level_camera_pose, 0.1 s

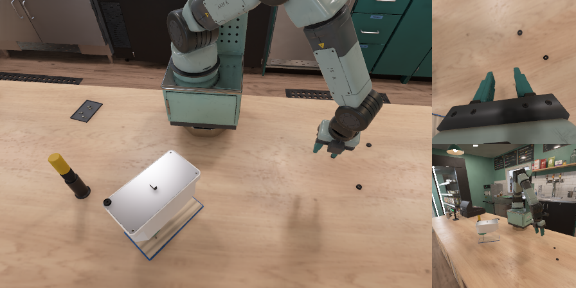R 329 602 463, 8 97 25, 95 0 -30, 43. Camera 756, 1 78 63, 100 -1 0
R582651366508597525595500470043

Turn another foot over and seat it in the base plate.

R592657373503599516598500481043
